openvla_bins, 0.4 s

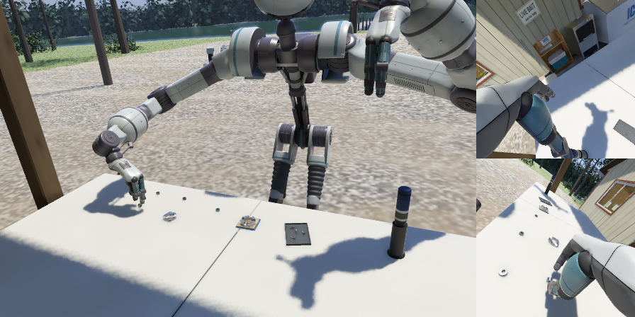R -399 158 1315, 13 93 33, 70 15 -70, 16, tips 21 33 153, 23 84 155, 9 54 93. L 331 -185 789, 8 91 40, 43 -39 81, 119, tips 21 14 152, 30 -130 154, 6 -130 154. Base. Camera 675, -8 -92 -39

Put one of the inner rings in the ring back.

128 139 133 128 128 128 34 128 128 128 128 128 128 128 128 128 128 128 128 128 128 128 255 128 128 128 128 128 128 128 128 128 128 128 128
